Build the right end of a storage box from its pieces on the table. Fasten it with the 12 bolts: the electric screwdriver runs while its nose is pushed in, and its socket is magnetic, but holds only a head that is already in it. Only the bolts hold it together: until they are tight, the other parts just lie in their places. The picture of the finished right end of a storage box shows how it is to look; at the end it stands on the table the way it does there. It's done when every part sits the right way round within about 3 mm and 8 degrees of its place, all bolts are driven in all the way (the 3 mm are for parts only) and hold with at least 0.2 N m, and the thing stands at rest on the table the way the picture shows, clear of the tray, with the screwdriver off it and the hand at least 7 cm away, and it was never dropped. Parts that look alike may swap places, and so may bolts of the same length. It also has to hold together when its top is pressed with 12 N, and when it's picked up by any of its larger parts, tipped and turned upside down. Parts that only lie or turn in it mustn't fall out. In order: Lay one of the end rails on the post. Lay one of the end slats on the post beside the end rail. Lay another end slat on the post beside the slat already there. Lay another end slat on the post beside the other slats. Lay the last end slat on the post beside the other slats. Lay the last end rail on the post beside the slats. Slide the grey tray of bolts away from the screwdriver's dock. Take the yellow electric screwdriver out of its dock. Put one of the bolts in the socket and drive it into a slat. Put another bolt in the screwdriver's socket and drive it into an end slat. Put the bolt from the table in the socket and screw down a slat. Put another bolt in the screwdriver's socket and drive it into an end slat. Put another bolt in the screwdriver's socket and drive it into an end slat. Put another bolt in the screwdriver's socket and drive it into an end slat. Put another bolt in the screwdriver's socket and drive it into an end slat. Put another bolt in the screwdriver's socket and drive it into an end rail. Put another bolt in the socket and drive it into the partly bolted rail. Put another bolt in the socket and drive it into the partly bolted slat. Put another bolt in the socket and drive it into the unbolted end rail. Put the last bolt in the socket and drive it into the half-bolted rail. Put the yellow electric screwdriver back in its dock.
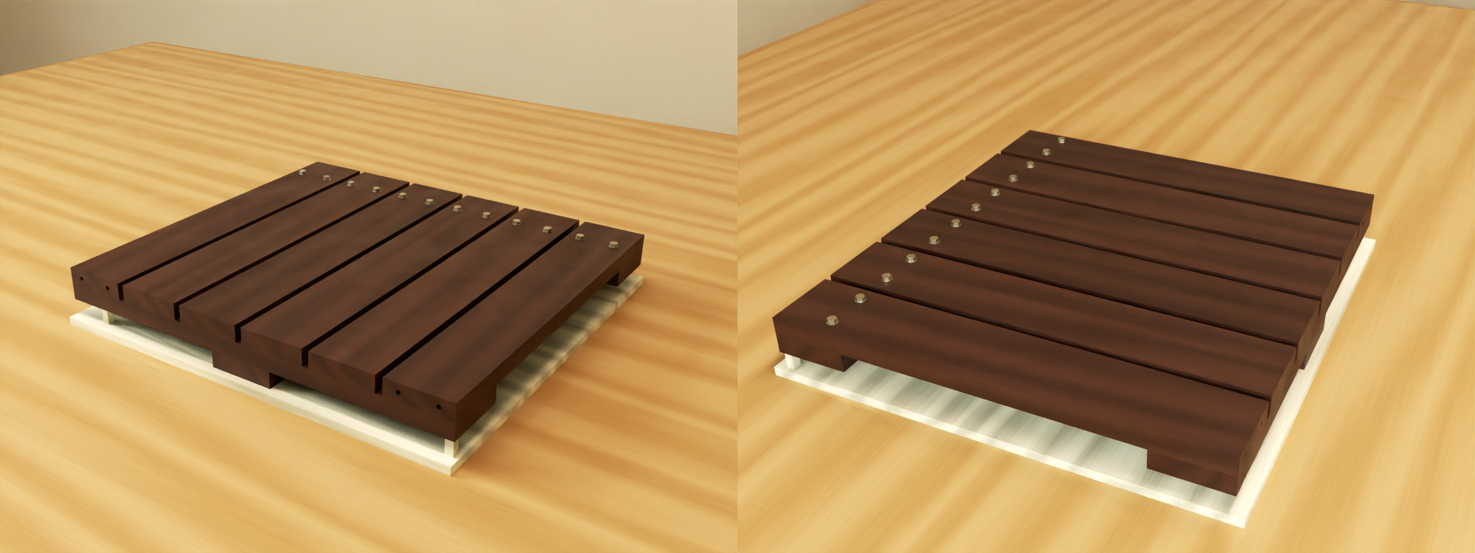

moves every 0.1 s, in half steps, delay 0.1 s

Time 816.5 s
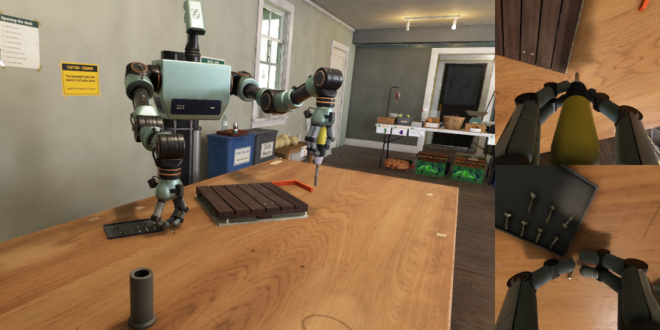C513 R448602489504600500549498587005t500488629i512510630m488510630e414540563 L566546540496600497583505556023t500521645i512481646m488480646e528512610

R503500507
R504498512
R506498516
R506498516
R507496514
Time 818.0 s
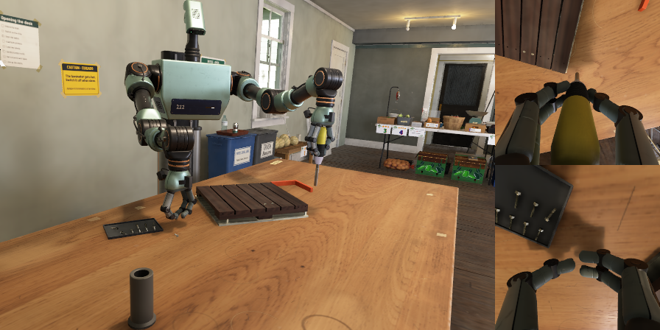C513 R454594493504600500549499587005t500488629i512510630m488510630e417542565 L566545540496600497583505556023t500521645i512481646m488480646e528512610

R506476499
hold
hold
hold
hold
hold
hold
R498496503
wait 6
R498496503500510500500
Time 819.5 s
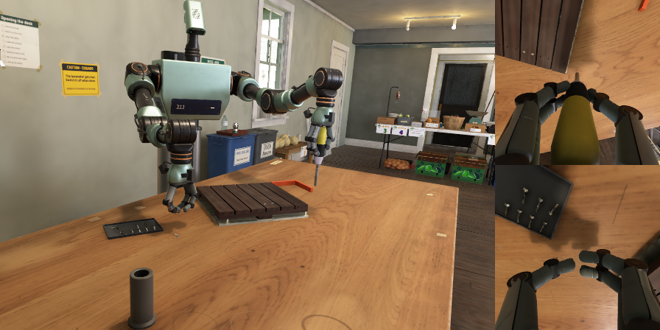C513 R455591493504600500549498587005t500488629i512510630m488510630e418540565 L566546540496600497583505556023t500521645i512481646m488480646e528512610

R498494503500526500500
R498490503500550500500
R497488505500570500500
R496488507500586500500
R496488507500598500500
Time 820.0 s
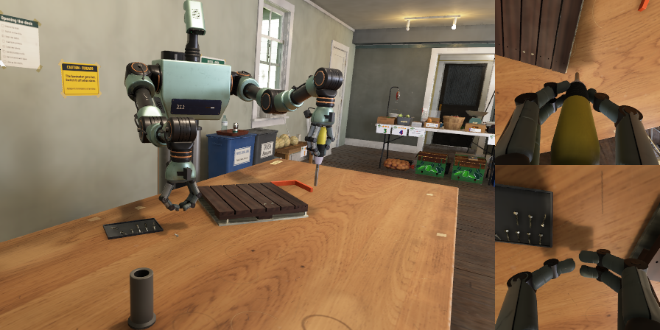C513 R454589494503600498585498553005t500488629i512510630m488510630e418541565 L566546540496600497583505556023t500521645i512481646m488480646e528512610

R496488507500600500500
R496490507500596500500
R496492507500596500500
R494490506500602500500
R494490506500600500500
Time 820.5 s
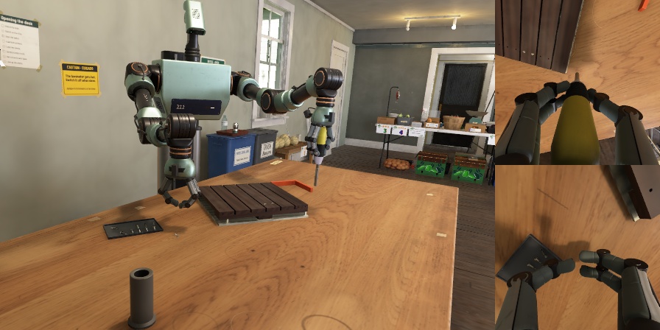C513 R453587496500600496594499465005t500488629i512510630m488510630e418542565 L566546540496600497583505556023t500521645i512481646m488480646e528512610

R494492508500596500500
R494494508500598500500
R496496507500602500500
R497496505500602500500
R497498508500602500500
